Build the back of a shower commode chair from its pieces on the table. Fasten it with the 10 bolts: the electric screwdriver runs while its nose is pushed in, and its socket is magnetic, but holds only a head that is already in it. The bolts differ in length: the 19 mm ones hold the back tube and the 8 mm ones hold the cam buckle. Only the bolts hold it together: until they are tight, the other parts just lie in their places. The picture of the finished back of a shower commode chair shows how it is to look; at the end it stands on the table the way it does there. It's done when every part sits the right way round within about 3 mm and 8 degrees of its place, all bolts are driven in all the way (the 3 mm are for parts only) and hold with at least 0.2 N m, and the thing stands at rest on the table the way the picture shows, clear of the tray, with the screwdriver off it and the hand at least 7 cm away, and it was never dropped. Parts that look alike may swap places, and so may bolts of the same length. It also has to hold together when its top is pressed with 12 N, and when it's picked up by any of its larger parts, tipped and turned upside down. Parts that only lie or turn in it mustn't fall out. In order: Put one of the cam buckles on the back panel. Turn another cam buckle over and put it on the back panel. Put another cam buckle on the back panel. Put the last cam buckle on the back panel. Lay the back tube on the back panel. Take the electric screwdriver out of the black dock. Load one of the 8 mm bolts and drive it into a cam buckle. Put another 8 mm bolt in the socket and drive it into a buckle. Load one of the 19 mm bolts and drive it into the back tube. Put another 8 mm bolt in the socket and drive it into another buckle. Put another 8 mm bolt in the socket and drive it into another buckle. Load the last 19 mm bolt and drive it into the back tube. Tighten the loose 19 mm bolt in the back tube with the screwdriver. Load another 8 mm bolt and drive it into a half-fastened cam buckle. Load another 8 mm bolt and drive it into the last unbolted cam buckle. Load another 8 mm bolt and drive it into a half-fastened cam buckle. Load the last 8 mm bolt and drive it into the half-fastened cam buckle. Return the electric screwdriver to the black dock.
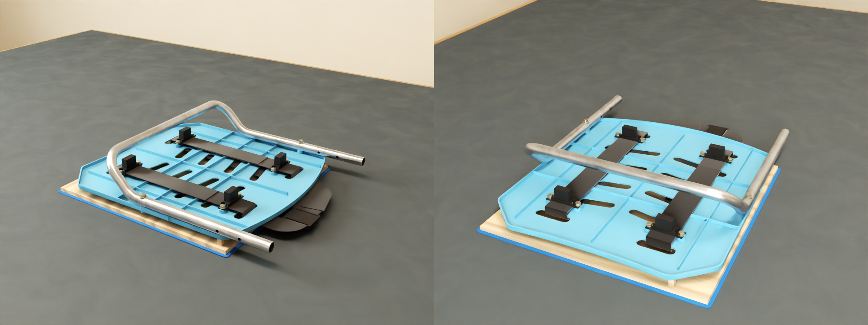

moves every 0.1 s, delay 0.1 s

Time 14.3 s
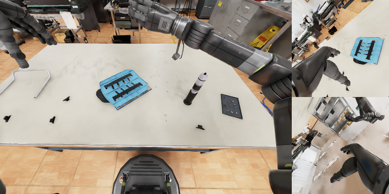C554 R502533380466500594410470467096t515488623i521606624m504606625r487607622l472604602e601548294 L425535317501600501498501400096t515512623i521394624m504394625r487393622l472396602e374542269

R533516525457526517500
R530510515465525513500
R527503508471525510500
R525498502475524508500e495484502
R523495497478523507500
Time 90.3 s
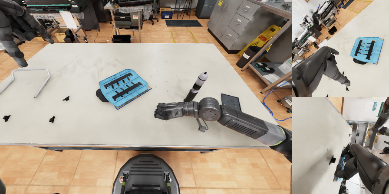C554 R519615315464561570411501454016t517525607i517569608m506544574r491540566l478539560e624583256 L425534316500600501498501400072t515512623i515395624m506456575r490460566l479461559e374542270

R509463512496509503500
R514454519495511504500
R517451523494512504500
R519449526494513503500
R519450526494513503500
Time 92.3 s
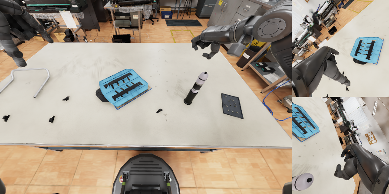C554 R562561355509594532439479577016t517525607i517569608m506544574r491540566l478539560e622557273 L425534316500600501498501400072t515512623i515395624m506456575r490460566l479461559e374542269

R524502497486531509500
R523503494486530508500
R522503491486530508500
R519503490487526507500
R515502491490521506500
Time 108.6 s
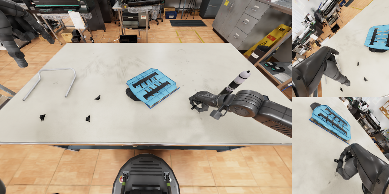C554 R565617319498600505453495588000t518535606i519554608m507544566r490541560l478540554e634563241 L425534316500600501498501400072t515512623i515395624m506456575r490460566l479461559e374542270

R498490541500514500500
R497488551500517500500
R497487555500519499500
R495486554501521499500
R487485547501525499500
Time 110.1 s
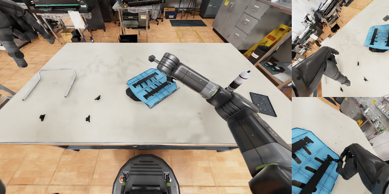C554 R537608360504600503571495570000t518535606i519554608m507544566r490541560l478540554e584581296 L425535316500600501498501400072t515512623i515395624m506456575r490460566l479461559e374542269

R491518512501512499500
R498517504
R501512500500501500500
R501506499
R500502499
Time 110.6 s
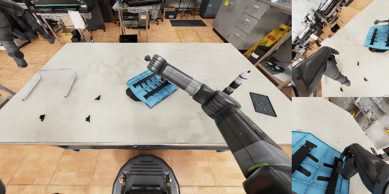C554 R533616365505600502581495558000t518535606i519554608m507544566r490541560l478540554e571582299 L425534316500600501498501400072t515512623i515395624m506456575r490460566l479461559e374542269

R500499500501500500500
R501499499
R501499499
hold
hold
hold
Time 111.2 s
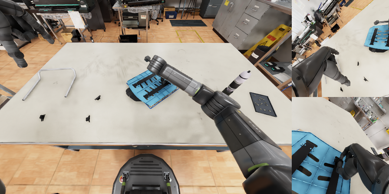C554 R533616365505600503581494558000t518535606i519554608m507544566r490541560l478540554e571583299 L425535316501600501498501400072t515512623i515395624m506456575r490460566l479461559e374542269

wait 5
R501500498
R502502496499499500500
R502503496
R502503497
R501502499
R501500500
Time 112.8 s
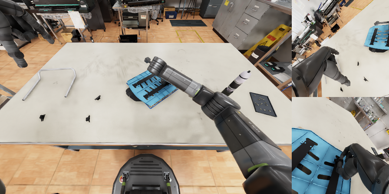C554 R533618364505600502581495559000t518535606i519554608m507544566r490541560l478540554e572584299 L425535316501600501498501400072t515512623i515395624m506456575r490460566l479461559e374542269

R502499497
R503499498
R503499499
R502499500
R502499501
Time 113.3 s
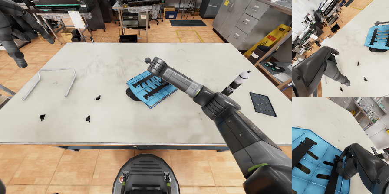C554 R534618363505600502581495559000t518535606i519554608m507544566r490541560l478540554e572584298 L425535316501600501498501400072t515512623i515395624m506456575r490460566l479461559e374542269

R501499501
R500500501
R499500500
R500500499
R500499498
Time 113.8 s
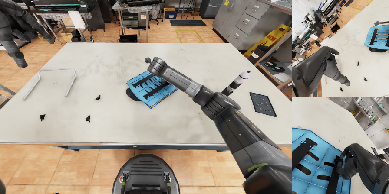C554 R533618364505600502581495559000t518535606i519554608m507544566r490541560l478540554e572584299 L425535316501600501498501400072t515512623i515395624m506456575r490460566l479461559e374542269

hold
hold
hold
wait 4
R500499500
hold
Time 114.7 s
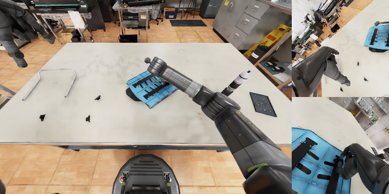C554 R533618364505600502581495559000t518535606i519554608m507544566r490541560l478540554e572584299 L425535316501600501498501400072t515512623i515395624m506456575r490460566l479461559e374542269

hold
R500499498
hold
R501499497t500503499
R503500498
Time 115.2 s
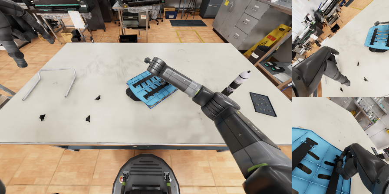C554 R533618364505600502581495559000t518535606i519554608m507544566r490541560l478540554e572584299 L425535316501600501498501400072t515512623i515395624m506456575r490460566l479461559e374542269

hold
R503500500
hold
R502500501
R500500501
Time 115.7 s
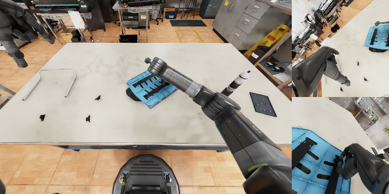C554 R534618364505600502581495559000t518535606i519554608m507544566r490541560l478540554e572584298 L425535316501600501498501400072t515512623i515395624m506456575r490460566l479461559e374542269

R499500501
R499500500
R500500499500500500500
R500500498
hold
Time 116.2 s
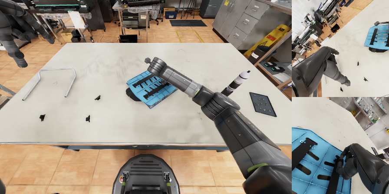C554 R533618364505600502581495559000t518536606i519555608m507544566r490541560l478540554e572584299 L425535316501600501498501400072t515512623i515395624m506456575r490460566l479461559e374542269

hold
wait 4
Rt500501499i500498499
Rt500501500i500499500
Rt500499500i500501500
Rt500498500i500502500
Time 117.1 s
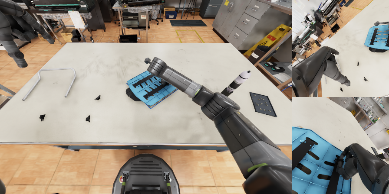C554 R533619364505600501581495559000t518536606i519555608m507544566r490541559l479540554e572584299 L425535316501600501498501400072t515512623i515395624m506456575r490460566l479461559e374542269

Rt500497501i500503500
Rt500497500i500503500
Rt500494501i499507500m500500502r500500502l500499502
Rt500497500m500499505r500499504l500499504
Rm500500505r500499505l500499504
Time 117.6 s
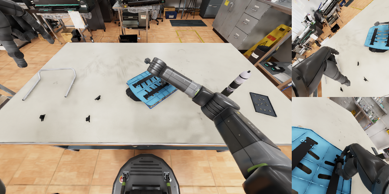C554 R533619364505600501581495559008t517530606i519561608m507544568r490541561l479540555e572584298 L425535316501600501498501400072t515512623i515395624m506456575r490460566l479461559e374542269

Rm500500505l500500503
R502497498r500500502l500500502
R504491496
R505485494r500500501e507491502
R505482493e510483505
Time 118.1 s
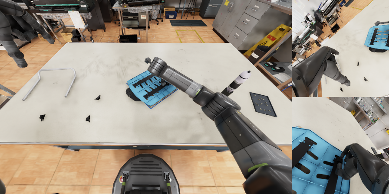C554 R534617363505600501581495559009t517530606i518564608m507544573r490540565l479539559e572584298 L425535316501600501498501400072t515512623i515395624m506456575r490460566l479461559e374542269

R504485493e511480506
R504491496
R502496498m500500501
hold
hold
hold
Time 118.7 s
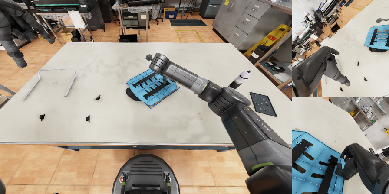C554 R535612361505600501581495559009t517530606i518564608m507544574r490540566l479539559e576578300 L425534316501600501498501400072t515512623i515395624m506456575r490460566l479461559e374542269

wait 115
R501496499500499500500t500495501i499505500 L500502504500498501500t500495502i500511502e499498498
R501491499500498500500 L498508514499494501500t500489502i500517500e498496496
R504484497500495500500t499496500 L495517527498489502500t500489501i500515496e499493496
R509478494499493500500e516488499 L492525538498485503500t500489500i500511489e501491500
R515474490499490501500e528483498 L491534541497481505500t500491495i501511484e503491504
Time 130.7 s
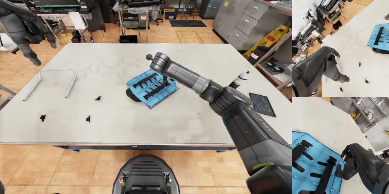C554 R536609361505600502577495563016t517525607i517569608m507544574r490540566l479539559e579576300 L423542326498600499510499401049t515499625i515415620m506456575r490460566l479461559e374541269

R521472487499487501500e538477496 L491542540497478506500t499490489i501511488
R526467487499485501500e545466490 L494546532497477506500t500489483i501510494
R530467485499483501500e547462484 L497552522498477506500t501490487i501509499
R533470484498482501500e548466478 L500556513498477506500t501489493i501508500e509510514
R536471486498480501500 L501558508498477505500t501490498e509507513
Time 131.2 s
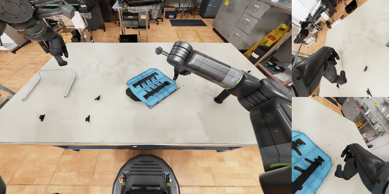C554 R546595355504600501562496578016t517525606i517569608m507544574r490540566l479539559e594564296 L420561339492599492542496409025t516483608i517430608m506456575r490460566l479461559e377541273

R539474489498478501500 L503559503497478505500t501489499i500504500e509505513
R541477492498477502500 L504560498497480505500t500496499i500502499e510506514
R540480490498477502500 L505560494497481505500t500496497i502510496m500500498r500500498l500500499e511505514
R537483484499477502500e536498459 L505558490497482504500t501489495i503517492m500500497r500500497l500500497e511507514
R531486476499479501500 L505556488498483504500t502483493i504518490m500500497r500500497l501500497e512507514
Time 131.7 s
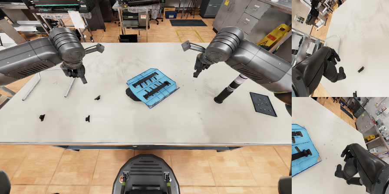C554 R565584349502600499527500596016t517525606i517569608m507544574r490540566l479539559e619556277 L421592339488598483572496431005t517469604i519444604m506456573r490460565l479461558e382544281

R526491469499481501500 L505558485498484504500t502487495i502508496m500500497r500500497e513511515
R519492469499484501500 L504548489498487503500t500507504i497486507m500500502r500500502l500500502e512507514
R514495471499487501500 L502536492m500500502r500500502
R508497479499491500500 L501520497m500500503r500500502e505503505
R504497489 L500508499500499500500m500500502r500500501l500500501
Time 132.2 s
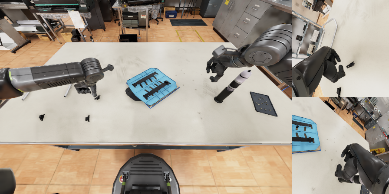C554 R574581336501600498503502600016t517525606i517569608m507544574r490540566l479539559e628555261 L423611334487597477583498444007t518468605i518438607m506456573r490460565l479461558e386547285

Lr500500501l500500501
hold
hold
R499499499
hold
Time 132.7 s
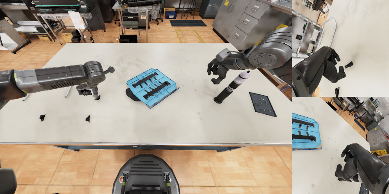C554 R575581335501600498501502600016t517525606i517569608m507544574r490540566l479539559e630554259 L423613334487597477583498445009t518470606i518436608m506457574r490460566l479461559e387548286

hold
hold
hold
hold
hold
L500499499
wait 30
L500499499501500500500
L502503500507500499500
L505509501514501497500
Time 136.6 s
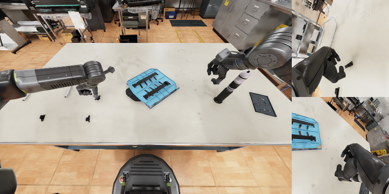C554 R575581335501600498501502600016t517525606i517569608m507544574r490540566l479539559e630554259 L423613335488597480583499445009t518470606i518436608m506457574r490460566l479461559e386548286

L506514501519501496500
L507516501520501496500
L505514501515501497500
L503512500508501498500
L501508500
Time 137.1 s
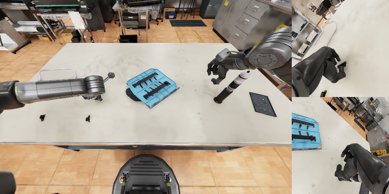C554 R575581335501600498501502600016t517525606i517569608m507544574r490540566l479539559e630555259 L426620336492600504583508444009t518470606i518436608m506457574r490460566l479461559e384552283

L500506499
hold
hold
L500499500
Lt500496500i501504500
Lt500495500i501505500
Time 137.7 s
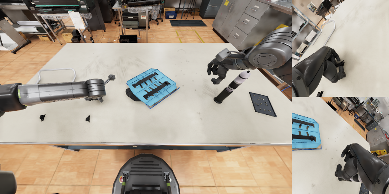C554 R575581335501600498501502600016t517525606i517569608m507544574r490540566l479539559e630554259 L426622336493600505583509444009t518470606i518436608m506457574r490460566l479461559e383554283

hold
Li500505500
Li500505500
Lt500499500i500505500
Lt500501499i500501499
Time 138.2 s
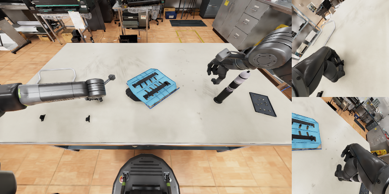C554 R575581335501600498501502600016t517525606i517569608m507544574r490540566l479539559e630554259 L426622336493600505583509444001t518466606i518444608m506457574r490460566l479461559e384554283

Lt500499498i500501498m500500497r500500498l500500498
L500498499r500500497
L500496499t500496499i500502499m500500497r500500497l501500497e500495501
L500492499t500497500m500500497r500500497
L500488499m500500497r500500497l500500498
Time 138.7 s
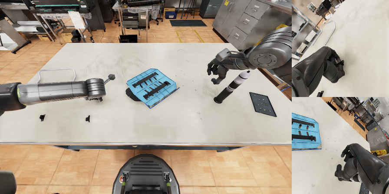C554 R575581335501600498501502600016t517525606i517569608m507544574r490540566l479539559e630554259 L426621336493600505583509444000t517465605i519444607m506456571r490460563l479461557e384553283

R500498499 L499486499m500500497l500500498
L499486499i501503499m500500497r500499498l500499498
L499488499
Lr500499499l500499499
Lt501497499r500499499
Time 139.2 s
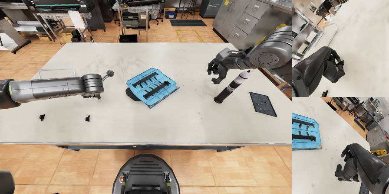C554 R575581335501600498501502600016t517525606i517569608m507544574r490540566l479539559e630554259 L426615336493600505583509444000t517465606i519444607m507456567r490459559l479460554e383550282

Li500503499
hold
L500499499
hold
hold
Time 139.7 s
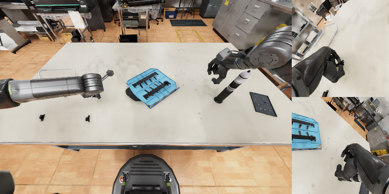C554 R575581335501600498501502600016t517525606i517569608m507544574r490540566l479539559e630554259 L426615336493600505583509444000t518465606i519444608m507456566r490458559l479459554e383550282

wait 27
Li500502499
hold
hold
hold
hold
R499498499500500501500 L500498500
R496495500497503504500 L504492506502501497500
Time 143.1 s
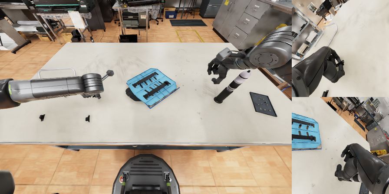C554 R575581335501600498501502600016t517525606i517569608m507544574r490540566l479539559e630554259 L426615336493600505583509444000t518465606i519444608m507456566r490458559l479459554e383550282

R491491502493507508500 L510484513504503493500
R485487504489511512500 L517474521506506488500
R481485505486515516500 L523467527507509485500
R479483505485517518500 L526463531508510483500e499488498
R478482505484518519500 L528463531509510483500
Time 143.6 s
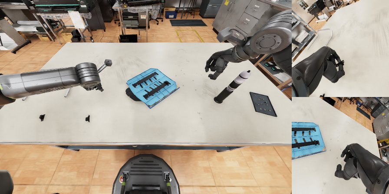C554 R568576336482597484515518597016t517525606i517569608m507544574r490540566l479539559e626554266 L434606345509599512578500438000t518465606i519444608m507456566r490458559l479459554e382548282

R478484505484518519500 L530463528509510482500
R478486505483518519500 L533463525509511481500
R479488505483518519500 L535464520510512479500
R478489504483518519500 L538466516511512479500
R478491504484518519500 L541468511511512478500e499502499
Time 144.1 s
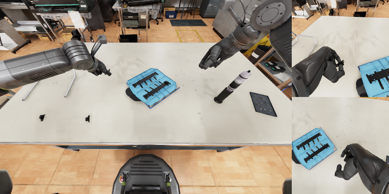C554 R556568339447580471531550581016t517525606i517569608m507544574r490540566l479539559e620553276 L450589358541588522564488424000t518465606i519444608m507456566r490458559l479459554e382545281

R477492503484518519500 L543469508511512478500
R478494503484518519500 L546471505511513477500
R477495503484518519500 L547474502511513477500
R477496503484518519500e496507503 L548477499511513477500e505513506
R477497502483518520500 L549479496511513476500
